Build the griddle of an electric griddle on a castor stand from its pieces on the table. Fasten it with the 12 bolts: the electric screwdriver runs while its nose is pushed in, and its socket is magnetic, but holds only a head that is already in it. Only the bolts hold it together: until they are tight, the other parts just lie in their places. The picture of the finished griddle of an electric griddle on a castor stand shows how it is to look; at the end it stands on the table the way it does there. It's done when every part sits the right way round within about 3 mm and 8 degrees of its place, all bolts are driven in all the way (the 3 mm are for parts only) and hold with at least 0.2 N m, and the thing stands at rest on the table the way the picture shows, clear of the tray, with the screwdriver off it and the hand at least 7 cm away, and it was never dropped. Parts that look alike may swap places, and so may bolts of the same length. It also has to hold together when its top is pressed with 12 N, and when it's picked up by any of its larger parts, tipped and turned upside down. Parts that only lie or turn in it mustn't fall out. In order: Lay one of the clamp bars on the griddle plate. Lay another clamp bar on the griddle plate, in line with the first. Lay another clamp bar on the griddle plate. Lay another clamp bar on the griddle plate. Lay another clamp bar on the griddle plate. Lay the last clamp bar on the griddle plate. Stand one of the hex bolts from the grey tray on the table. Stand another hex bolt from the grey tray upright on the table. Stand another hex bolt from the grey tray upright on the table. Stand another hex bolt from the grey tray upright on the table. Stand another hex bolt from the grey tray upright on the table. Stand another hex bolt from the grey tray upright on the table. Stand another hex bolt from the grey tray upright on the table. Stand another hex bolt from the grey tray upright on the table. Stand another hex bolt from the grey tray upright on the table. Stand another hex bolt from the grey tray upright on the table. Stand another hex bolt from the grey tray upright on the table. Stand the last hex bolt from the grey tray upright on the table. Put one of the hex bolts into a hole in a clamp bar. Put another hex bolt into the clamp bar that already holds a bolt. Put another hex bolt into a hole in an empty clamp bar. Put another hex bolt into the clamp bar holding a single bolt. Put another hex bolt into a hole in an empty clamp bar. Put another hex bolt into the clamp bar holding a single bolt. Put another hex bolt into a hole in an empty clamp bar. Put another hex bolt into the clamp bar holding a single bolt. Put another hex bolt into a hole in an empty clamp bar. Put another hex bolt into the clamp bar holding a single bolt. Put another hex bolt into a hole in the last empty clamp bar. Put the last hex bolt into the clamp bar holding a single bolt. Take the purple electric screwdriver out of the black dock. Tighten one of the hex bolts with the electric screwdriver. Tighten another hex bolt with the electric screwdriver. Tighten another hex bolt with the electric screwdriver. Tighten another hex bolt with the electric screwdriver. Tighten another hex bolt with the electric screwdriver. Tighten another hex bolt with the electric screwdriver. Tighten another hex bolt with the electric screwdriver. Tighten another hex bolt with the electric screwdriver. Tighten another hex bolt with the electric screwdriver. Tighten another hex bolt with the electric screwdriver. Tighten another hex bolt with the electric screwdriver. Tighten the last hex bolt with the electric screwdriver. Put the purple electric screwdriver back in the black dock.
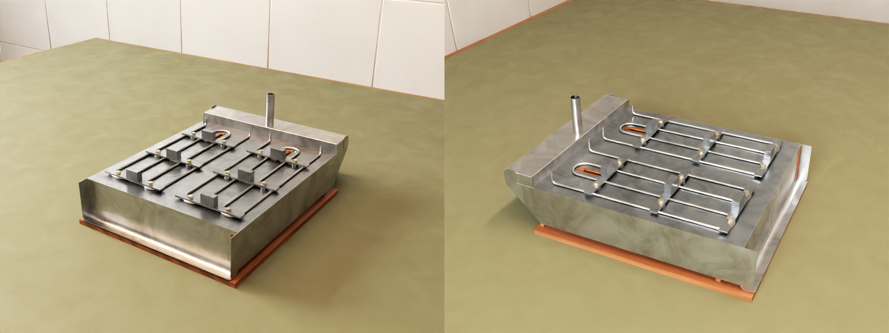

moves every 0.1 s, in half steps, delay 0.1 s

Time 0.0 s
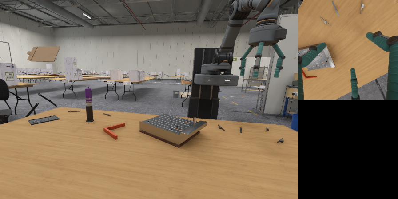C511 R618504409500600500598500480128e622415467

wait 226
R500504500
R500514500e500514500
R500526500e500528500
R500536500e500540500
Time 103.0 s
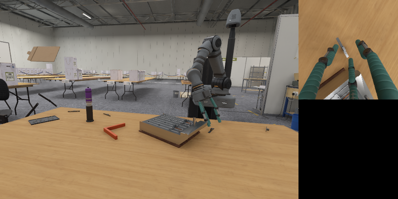C511 R592570446531591474587462468061e601455485

R501496498518486529500
R501496498517486528500
R501498498516486525500
R500498497516488522500
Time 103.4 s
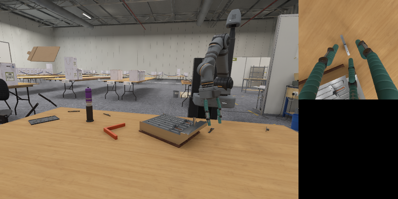C511 R592569446513599489595485474061e612454483

R498498499514492518500
R500502500510494513500
R500506500507496508500
R500510500
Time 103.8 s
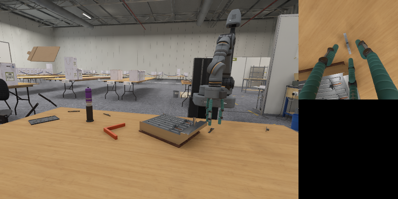C511 R592569446501600499598499480061e616454480

R500510500
hold
hold
hold
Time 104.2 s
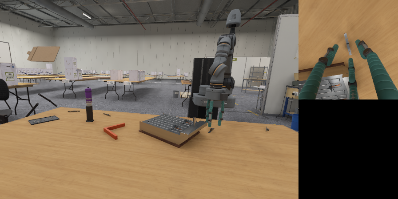C511 R592571446501600500598499480061e616455480

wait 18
R500502500500498500460
R500504500
R500508500
R500514500
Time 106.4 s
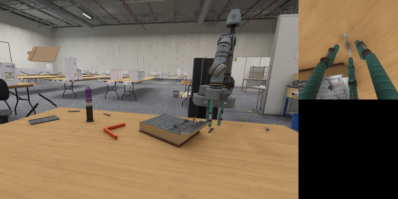C511 R592571446501600500598499481047e615455479

R499520502500498497500
R500520500
R500518500
R500516500
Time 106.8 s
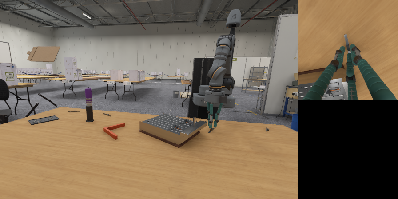C511 R592575446502600500598498482021e613457477

R500516500
R500514500498500499500
R500510500
R500504500
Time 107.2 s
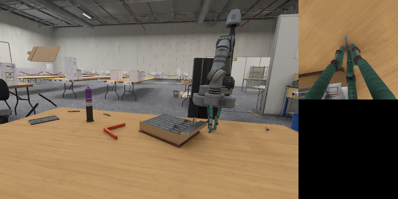C511 R592578446502600499598498482021e612458475

hold
hold
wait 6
R500500500500500500478
hold
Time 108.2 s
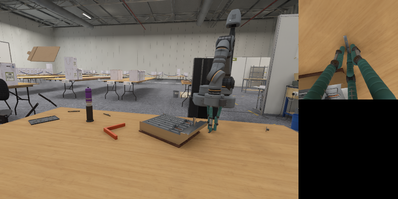C511 R592579446502600499598497482021e612458475

hold
hold
hold
hold
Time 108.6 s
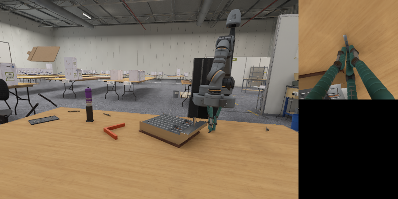C511 R592579446502600499598497482010e612458475

hold
hold
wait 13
R500494500
R498484499
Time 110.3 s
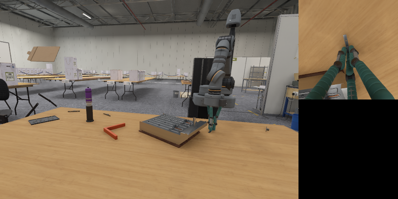C511 R592578446502600499598497482010e612458475

R498474499
R500468500
R500458500
R500448500
